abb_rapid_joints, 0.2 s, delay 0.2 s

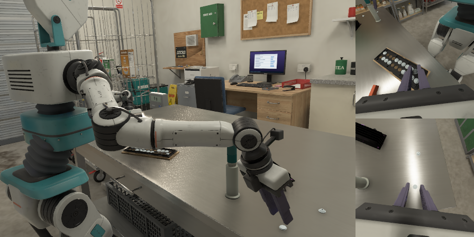R joints 121 129 -111 70 -97 65 -29, 151 -805 47, 37 -21 -91, -49 -87 0, 36. L joints 66 23 -85 81 -66 71 -82, 372 -39 56, -45 -54 -71, -76 64 0, 18. Torso joints 337. Base. Camera -490 -983 472, 77 59 -25, 59 -80 -6
T_ROB_R: MoveAbsJ [120.8,128.7,-111.2,69.5,-97.1,64.6,-28.9], vmax, fine, tool0;
T_ROB_R: g_MoveTo 35.6;
T_ROB_L: MoveAbsJ [66.5,22.9,-85.1,81.2,-66.0,71.4,-81.9], vmax, fine, tool0;
T_ROB_L: g_MoveTo 17.6;
Set_torso [337.5];
Set_base [0.0,0.0,0.0];

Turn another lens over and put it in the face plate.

T_ROB_L: MoveAbsJ [65.0,21.8,-85.8,80.7,-67.2,69.7,-82.0], vmax, fine, tool0;
T_ROB_L: g_MoveTo 12.8;
